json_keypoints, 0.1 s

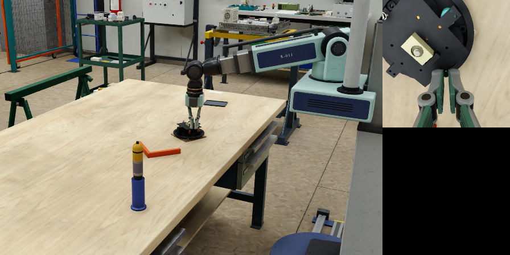R 544 168 826, -1 0 -100, -97 -26 1, 5. Base. Camera -200 1900 1488, 38 -86 -34, -91 -41 2
{"arm": {"points": [544.4, 167.8, 945.9, 555.8, 171.4, 825.9, 531.4, 164.9, 826.0]}, "base": [0.0, 0.0, 0.000]}

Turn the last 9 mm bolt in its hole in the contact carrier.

{"arm": {"points": [544.0, 167.1, 944.9, 550.9, 172.5, 824.8, 533.4, 162.8, 825.1]}}
